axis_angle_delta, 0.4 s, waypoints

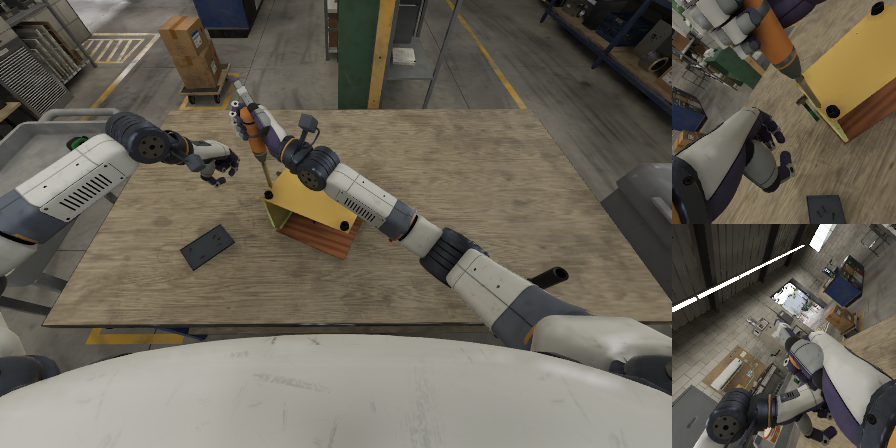R 557 235 414, -13 98 15, 98 10 15, 0, tips 66 95 79, 21 43 79, 5 38 75, -11 35 72, -29 46 76. L 558 284 241, 0 1 -100, -87 50 1, 5, tips 17 -32 106, 18 -62 108, 7 -43 74, -10 -40 66, -21 -39 59. Base. Head 0 58. Camera 119 0 719, 53 0 -85, 0 -100 0

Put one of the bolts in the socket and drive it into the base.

right position: 0.0 -0.2 -0.1; rotation: -0.71 -0.68 0.20 0.1; thumb: -0.3 0.1 0.1; index: 0.0 0.0 -0.5; middle: 0.0 0.1 -0.6; ring: -0.1 0.1 -0.5; little: 0.0 -0.1 -0.2
left position: 0.0 0.0 0.0; gripper: 0.5; thumb: 0.0 0.0 0.0; index: 0.0 0.0 0.0; middle: 0.0 0.0 0.0; ring: 0.0 0.1 0.0; little: 0.0 0.0 0.0
